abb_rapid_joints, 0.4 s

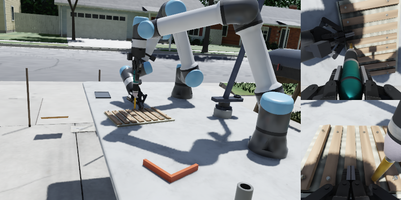R joints -5 22 133 133 34 62, 450 -119 37, -15 84 -52, 98 18 0, 0. L joints 40 26 80 107 91 40, 489 -106 201, 2 0 -100, 0 100 0, 29. Camera 846 1185 443, -31 -91 -26, -95 31 7
T_ROB_R: MoveAbsJ [-5.1,22.4,133.1,132.7,34.1,62.5], vmax, fine, tool0;
T_ROB_R: g_MoveTo 0.0;
T_ROB_L: MoveAbsJ [39.7,25.7,80.4,107.3,90.8,39.7], vmax, fine, tool0;
T_ROB_L: g_MoveTo 29.5;

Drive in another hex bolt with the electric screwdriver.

T_ROB_R: MoveAbsJ [-4.8,23.0,133.3,134.1,34.8,63.3], vmax, fine, tool0;
T_ROB_L: MoveAbsJ [39.5,25.8,81.3,108.4,90.7,39.6], vmax, fine, tool0;
T_ROB_L: g_MoveTo 19.8;
